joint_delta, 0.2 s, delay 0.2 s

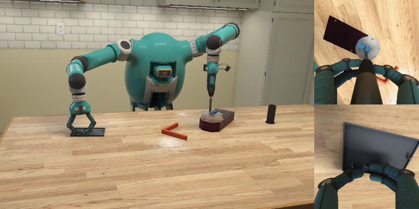R joints 72 72 -41 60 83 -80 -92, 598 -494 11, 12 7 -99, -8 100 6, 11, tips 0 -15 130, 12 13 131, -12 13 131. L joints 135 48 -106 74 -62 80 24, 595 113 184, 0 3 -100, 92 -39 -1, 19, tips 0 20 129, 12 -17 130, -12 -15 130. Torso joints 391. Base. Camera 1915 -524 527, -92 26 -28, 26 97 4

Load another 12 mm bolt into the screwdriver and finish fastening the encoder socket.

R501499500499500499500501t500499500i500500500m500501500 L495499498502498496501485t500487492i500514493m500508497
